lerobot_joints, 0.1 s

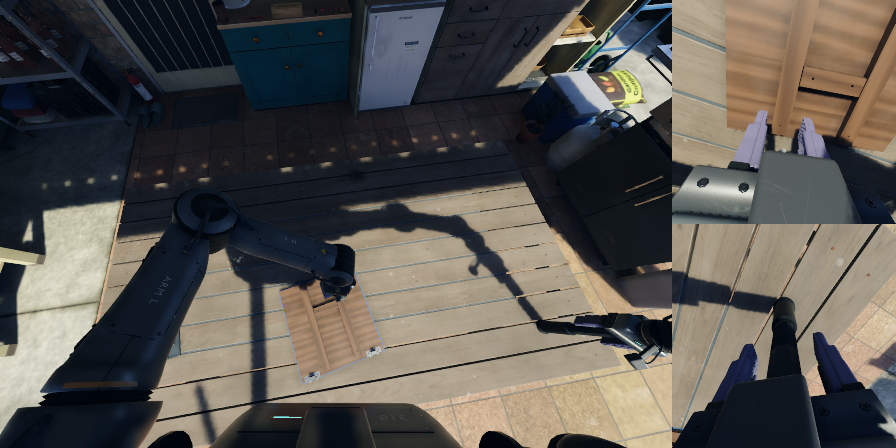R joints 20 102 -78 80 -34 20 121, 165 -745 171, 0 1 -100, -66 -75 -1, 66. L joints 75 2 -123 100 -59 -20 26, 289 -2 86, 0 1 -100, -34 94 0, 38. Torso joints 618. Base. Head 0 69. Camera 216 0 885, 36 0 -93, 0 -100 0
{"right_j1.pos": 20.1, "right_j2.pos": 102.3, "right_j3.pos": -78.1, "right_j4.pos": 79.7, "right_j5.pos": -34.0, "right_j6.pos": 20.4, "right_j7.pos": 121.0, "right_grip.pos": 70, "left_j1.pos": 74.9, "left_j2.pos": 2.0, "left_j3.pos": -123.2, "left_j4.pos": 99.6, "left_j5.pos": -59.0, "left_j6.pos": -20.4, "left_j7.pos": 26.4, "left_grip.pos": 41, "t1.pos": 618.3, "forward.pos": 0.0, "left.pos": 0.0, "turn_left.pos": 0.0, "pan.pos": 0.1, "tilt.pos": 68.7}

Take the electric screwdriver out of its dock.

{"right_j1.pos": 20.0, "right_j2.pos": 101.8, "right_j3.pos": -78.4, "right_j4.pos": 79.4, "right_j5.pos": -33.5, "right_j6.pos": 20.1, "right_j7.pos": 121.1, "right_grip.pos": 70, "left_j1.pos": 74.9, "left_j2.pos": 2.0, "left_j3.pos": -123.1, "left_j4.pos": 99.6, "left_j5.pos": -59.1, "left_j6.pos": -20.3, "left_j7.pos": 26.3, "left_grip.pos": 41, "t1.pos": 618.3, "forward.pos": -0.2, "left.pos": 0.0, "turn_left.pos": 0.0, "pan.pos": 0.1, "tilt.pos": 68.7}
